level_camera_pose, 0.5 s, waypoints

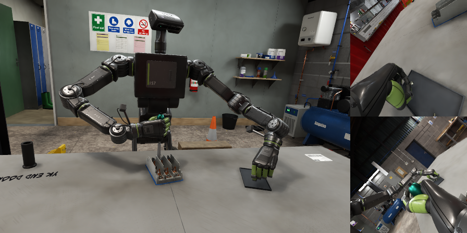R -13 242 879, 57 -8 82, 81 -14 -58, 0, tips 35 64 103, 20 38 68, 6 37 68, -9 33 63, -22 31 61. L 342 424 718, 0 100 -1, 65 1 76, 0, tips 18 -40 105, 19 -55 107, 6 -45 62, -10 -43 56, -22 -42 51. Base. Camera 441, 2 25 97, 100 -6 0
R497561470557492582581486442000t500500500i500500500m500500500r500500500l500500500 L585606429500600499565501576000t500500500i500500500m500500500r500500500l500500500 B500500500

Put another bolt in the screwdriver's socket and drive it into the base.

R497560470557492582581486442000t499501500i501509490m500508487r499511491l499510486 L586605429500600500565500576000t501490495i502511493m500500501r500500501l501501500
